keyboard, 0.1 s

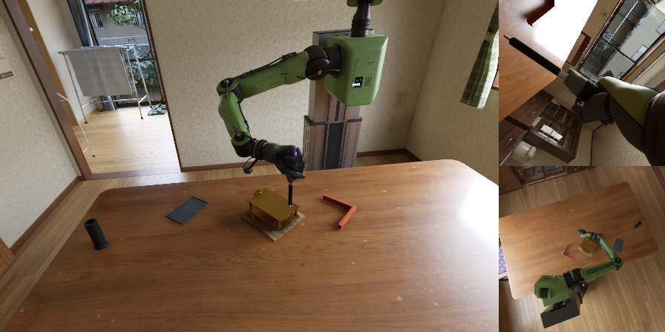R 118 396 614, 31 5 -95, 95 3 32, 0, tips 35 64 103, 20 37 68, 5 36 68, -9 33 62. Base. Camera 1440, -3 51 86, 100 6 0

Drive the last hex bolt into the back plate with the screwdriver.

> a10 f4 s1
